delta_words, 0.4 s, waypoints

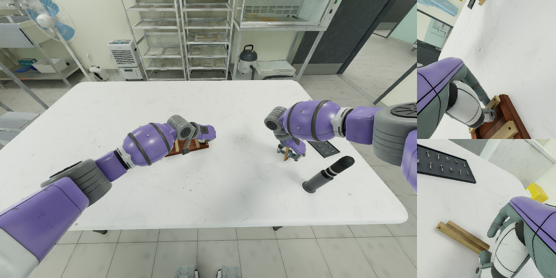R 355 528 344, 3 100 -2, 91 -4 -41, 14, tips 17 26 106, 17 67 108, 6 43 74, -10 41 66. L -12 522 429, -9 91 40, -97 2 -25, 0, tips 15 -37 124, 16 -57 125, 7 -45 64, -10 -42 57. Base. Head 0 50. Camera 1309, 0 77 64, 100 0 0

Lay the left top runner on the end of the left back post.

R open 1t500500500i499500500m500500500r500500500 L right 2 down 1 near 2 tipaway 2 ccw 1t501491497i501507498m500500500r500500500 B500500500
